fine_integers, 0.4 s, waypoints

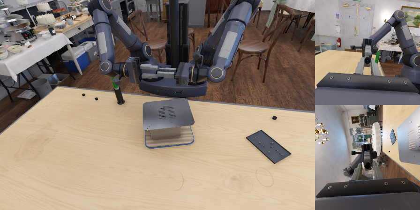R 412 -1 299, 0 100 0, 0 0 -100, 30. L 411 25 299, 0 -100 0, -100 0 0, 18. Camera 1000 199 657, -71 -25 -66, -26 96 -8
41155,-58,29892,-15721,-24,1,3046,41125,2476,29864,12126,-12076,12084,1813

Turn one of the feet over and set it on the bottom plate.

41198,52,29843,-15721,-19,3,1246,41131,2478,29864,12126,-12076,12085,1227
